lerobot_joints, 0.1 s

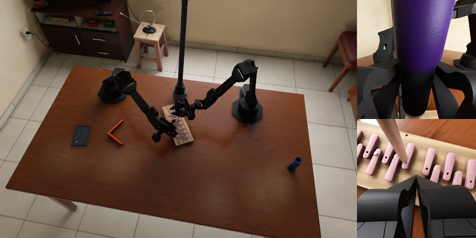R joints 51 44 68 38 71 79, 302 21 29, -43 38 -82, 66 75 0, 0. L joints 65 11 129 0 -51 0, 277 4 183, 42 -91 1, -91 -42 -1, 29. Camera 1114 200 1395, -54 -10 -83, -18 98 -1
{"right_j1.pos": 51.3, "right_j2.pos": 43.5, "right_j3.pos": 67.9, "right_j4.pos": 37.7, "right_j5.pos": 71.2, "right_j6.pos": 78.8, "right_grip.pos": 0, "left_j1.pos": 64.9, "left_j2.pos": 11.3, "left_j3.pos": 128.6, "left_j4.pos": -0.3, "left_j5.pos": -50.5, "left_j6.pos": -0.1, "left_grip.pos": 45}

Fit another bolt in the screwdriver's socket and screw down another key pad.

{"right_j1.pos": 51.3, "right_j2.pos": 43.5, "right_j3.pos": 67.9, "right_j4.pos": 37.7, "right_j5.pos": 71.2, "right_j6.pos": 78.8, "right_grip.pos": 0, "left_j1.pos": 64.9, "left_j2.pos": 11.4, "left_j3.pos": 128.7, "left_j4.pos": -0.3, "left_j5.pos": -50.7, "left_j6.pos": -0.1, "left_grip.pos": 29}
